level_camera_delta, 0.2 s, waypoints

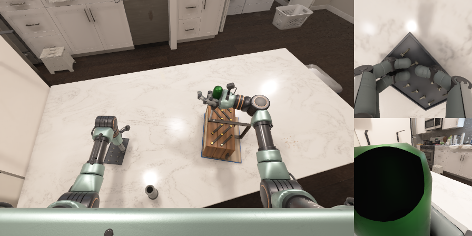R 93 487 453, -94 5 33, 34 2 94, 0, tips 0 5 137, 12 -31 60, -12 -32 62. L -306 783 348, -5 100 3, 61 6 -79, 6, tips 0 12 129, 12 -11 131, -12 -11 130. Base. Head 0 56. Camera 786, 0 83 56, 100 0 0

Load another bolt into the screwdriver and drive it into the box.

R501506500500500502500t500513493i500543461m500542458 L500502501500500500501t500501501i500500500m500501501 B500500500 E500500
